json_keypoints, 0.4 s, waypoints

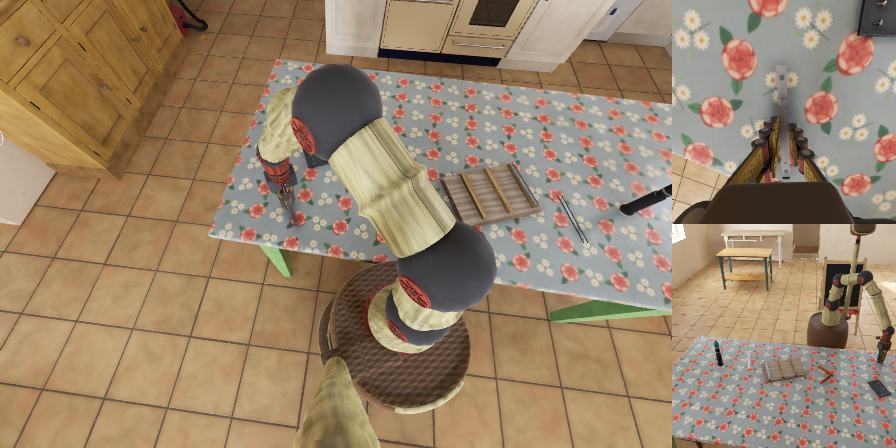R 524 192 803, 1 1 -100, 4 -100 -1, 14. Base. Camera 34 175 1636, 38 -13 -91, -31 -95 0
{"arm": {"points": [522.4, 191.5, 923.4, 523.3, 209.5, 803.6, 524.5, 175.4, 803.3]}, "base": [0.0, 0.0, 0.000]}

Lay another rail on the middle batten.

{"arm": {"points": [517.1, 167.9, 966.0, 517.9, 178.1, 846.1, 518.6, 158.1, 846.0]}, "base": [0.4, 0.6, 0.000]}
